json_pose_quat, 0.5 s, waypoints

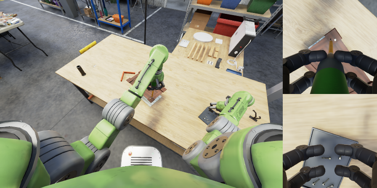R 427 -583 42, 13 0 -99, -52 -85 -7, 13, tips 18 -15 131, 18 15 131, -18 15 131, -18 -15 131. L 495 -80 261, 1 -2 -100, -8 100 -2, 9, tips 19 13 129, 18 -12 131, -18 -8 129, -18 11 129. Base. Camera 104 -2 784, 54 1 -84, 1 -100 0
{"right": {"position": [0.427, -0.583, 0.042], "rotation": [0.019, -0.960, 0.273, -0.062], "gripper": 0.013, "thumb": [0.018, -0.015, 0.131], "index": [0.018, 0.015, 0.131], "middle": [-0.018, 0.015, 0.131], "ring": [-0.018, -0.015, 0.131]}, "left": {"position": [0.495, -0.080, 0.261], "rotation": [0.006, -0.042, 0.999, -0.009], "gripper": 0.009, "thumb": [0.019, 0.013, 0.129], "index": [0.018, -0.012, 0.131], "middle": [-0.018, -0.008, 0.129], "ring": [-0.018, 0.011, 0.129]}, "base": [0.000, 0.000, 0.000]}

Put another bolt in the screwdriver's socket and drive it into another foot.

{"right": {"position": [0.423, -0.605, 0.026], "rotation": [-0.025, -0.906, 0.420, -0.050], "gripper": 0.015, "thumb": [0.018, -0.016, 0.131]}, "left": {"position": [0.495, -0.080, 0.264], "rotation": [0.003, -0.040, 0.999, -0.009], "gripper": 0.000, "thumb": [0.018, 0.000, 0.119], "index": [0.018, 0.012, 0.112], "middle": [-0.018, 0.012, 0.113], "ring": [-0.018, -0.012, 0.112]}}
